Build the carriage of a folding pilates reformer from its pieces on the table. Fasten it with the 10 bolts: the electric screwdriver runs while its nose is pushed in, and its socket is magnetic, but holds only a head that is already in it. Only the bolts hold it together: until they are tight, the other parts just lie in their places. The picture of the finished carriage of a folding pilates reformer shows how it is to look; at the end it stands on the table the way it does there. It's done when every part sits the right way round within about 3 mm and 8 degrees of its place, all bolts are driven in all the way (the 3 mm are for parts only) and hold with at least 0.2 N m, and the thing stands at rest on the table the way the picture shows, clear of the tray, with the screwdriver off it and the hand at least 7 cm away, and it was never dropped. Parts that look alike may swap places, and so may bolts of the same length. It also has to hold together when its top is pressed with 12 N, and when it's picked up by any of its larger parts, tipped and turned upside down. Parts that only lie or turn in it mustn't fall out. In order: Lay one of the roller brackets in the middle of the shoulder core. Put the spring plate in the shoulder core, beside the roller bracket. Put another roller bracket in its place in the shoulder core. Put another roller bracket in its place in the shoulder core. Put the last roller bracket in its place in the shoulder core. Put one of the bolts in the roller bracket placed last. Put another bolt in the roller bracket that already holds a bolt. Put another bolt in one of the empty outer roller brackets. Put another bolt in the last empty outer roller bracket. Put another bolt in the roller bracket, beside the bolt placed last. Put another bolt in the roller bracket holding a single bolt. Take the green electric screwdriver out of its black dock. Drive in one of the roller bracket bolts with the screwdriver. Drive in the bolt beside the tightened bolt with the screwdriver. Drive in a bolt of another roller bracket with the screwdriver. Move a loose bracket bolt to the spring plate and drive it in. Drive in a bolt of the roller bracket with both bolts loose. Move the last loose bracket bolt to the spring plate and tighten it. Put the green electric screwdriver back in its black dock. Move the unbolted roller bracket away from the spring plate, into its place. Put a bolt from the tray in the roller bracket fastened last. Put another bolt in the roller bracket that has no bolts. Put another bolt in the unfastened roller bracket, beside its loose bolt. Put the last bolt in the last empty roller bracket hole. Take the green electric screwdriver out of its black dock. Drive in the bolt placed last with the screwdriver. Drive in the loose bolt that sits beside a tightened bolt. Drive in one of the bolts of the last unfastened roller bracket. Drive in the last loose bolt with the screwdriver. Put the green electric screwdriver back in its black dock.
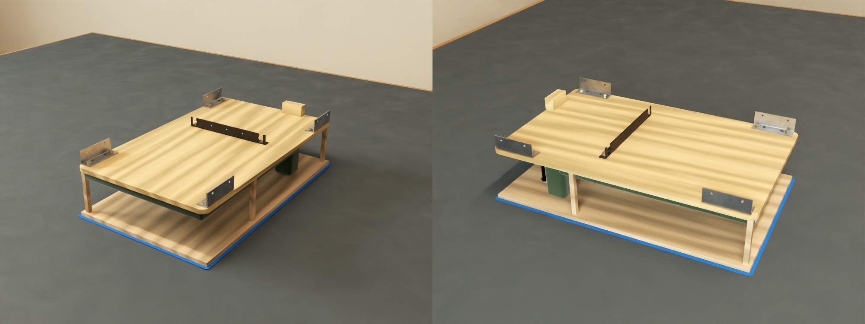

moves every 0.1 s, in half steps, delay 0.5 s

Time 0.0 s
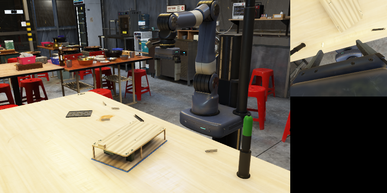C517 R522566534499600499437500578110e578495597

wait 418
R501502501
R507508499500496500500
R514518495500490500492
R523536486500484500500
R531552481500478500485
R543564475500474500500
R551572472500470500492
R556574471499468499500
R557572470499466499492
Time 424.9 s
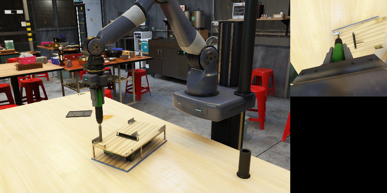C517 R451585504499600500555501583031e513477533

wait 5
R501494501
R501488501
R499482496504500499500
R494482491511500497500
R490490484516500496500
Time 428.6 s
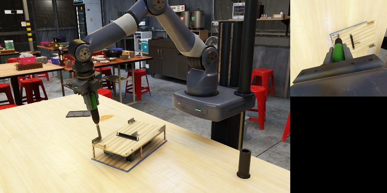C517 R447584497506597525555476580031e506488522

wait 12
R503502503
R503508506
R501504504
hold
hold
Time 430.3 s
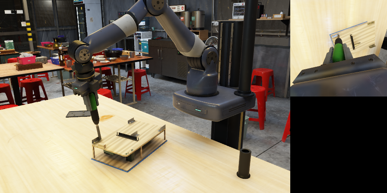C517 R446585497506597525555476580031e506488522

R503502503
hold
hold
R501502504
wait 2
R501502504500496500500
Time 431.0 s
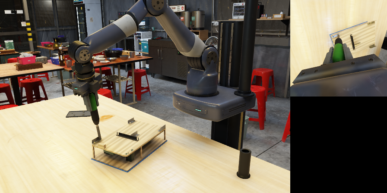C517 R446586498506597525555476580031e506488522

R501502504500480494500
R500500503497460489500
R501500501496446484500
R501498501496450487500
R501498501500494500500
R501496501504546513500
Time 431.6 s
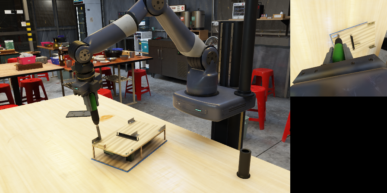C517 R446586498506597525552476582031e506488522

R501496501505570520500
R501496501505574520500
R500498500505574520500
R499498501505568517500
R501498501501524507500
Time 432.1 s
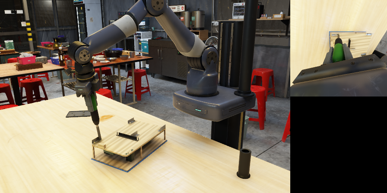C517 R446586498507597525537474589031e505489521

R501498501497472494500
R501496501496448487500
R500496500496446487500
R501496501497464491500
hold
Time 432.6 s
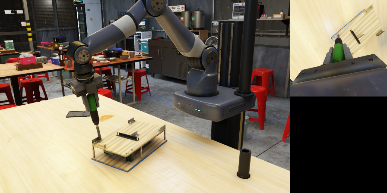C517 R446586498507597525581480555031e505489522

hold
hold
hold
hold
hold
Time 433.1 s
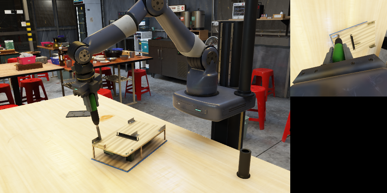C517 R446586498506597525555475580031e505489521

hold
R501498504497500500500
R504498507496500501500
R505496511491500503500
R505494517489500503500
R505494520486500503500
R508492523484500504500
R510492524483500505500
R510492524483500505500
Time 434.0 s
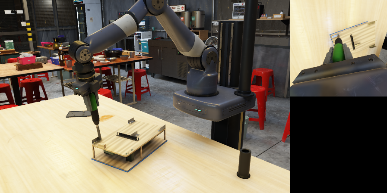C517 R447586498506597523555478580031e506488522

R508494523484500504500
R507494518487500504500
R505494514491500503500
R504496510493500501500
hold
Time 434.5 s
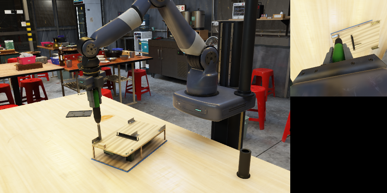C517 R448585505501600508555493583031e511479531

hold
hold
hold
hold
hold
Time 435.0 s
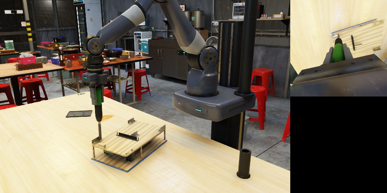C517 R449584508499600499555501583031e513476535

hold
hold
R501500501
R503504503
R501508504
R503510503
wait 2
R501506501
R501508501
hold
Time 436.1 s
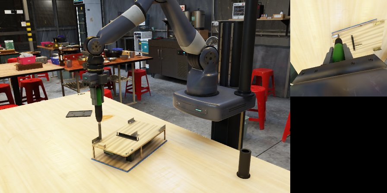C517 R449585508499600499556502583031e512476535

R501508501
R500508500
hold
R503508500
hold
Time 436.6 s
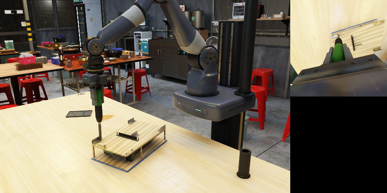C517 R449585508499600499555501583031e512476535

R504508501
R503510503
hold
R500508503
R499508501
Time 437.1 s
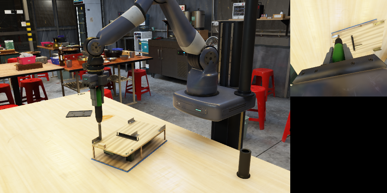C517 R449585508499600500555501583031e512477535

R500510500
R501510499
hold
R503508500
hold
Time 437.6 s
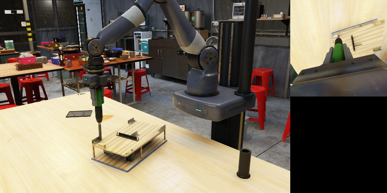C517 R449586508499600499555501583031e512476535

R501510501
hold
R501508501
hold
R501510501
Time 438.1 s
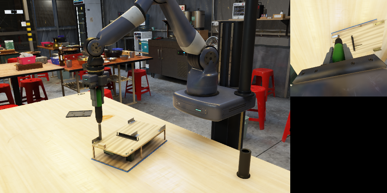C517 R449586508499600500555501583031e512477535

hold
hold
hold
hold
hold
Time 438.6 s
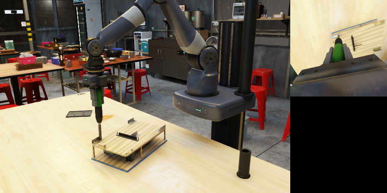C517 R449586508499600500555501583031e512477535

hold
hold
R501510501
hold
hold
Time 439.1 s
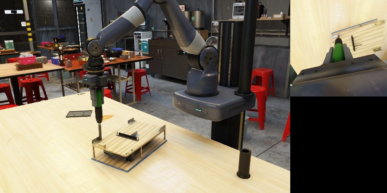C517 R449586508499600500555501583031e512477535

hold
hold
hold
hold
hold
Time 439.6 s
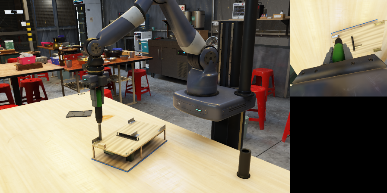C517 R449586508499600500555501583031e512477535

hold
hold
hold
hold
hold
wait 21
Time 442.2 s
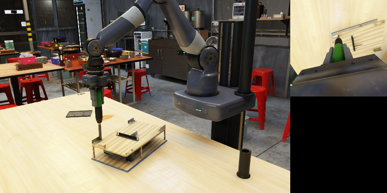C517 R449586508499600500555501583031e512477535

hold
hold
hold
hold
hold
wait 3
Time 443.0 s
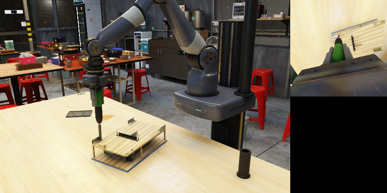C517 R449586508499600500555501583031e512477535

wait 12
R501508501
R501504501
R501500501
R503494500
R503486500
R501482496
R499480490
R495488483
R493492479
R495496483
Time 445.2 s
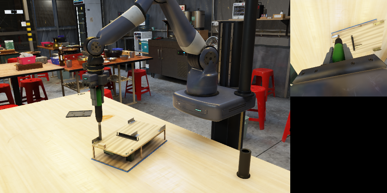C517 R449585508499600500555501583031e512476535

R496498487
hold
R500496500
hold
hold
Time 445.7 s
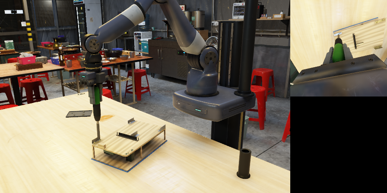C517 R448582504499600500556501583031e513476534

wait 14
R500498500
R497498497
R493498493
R490498490
R490500490
R493500496
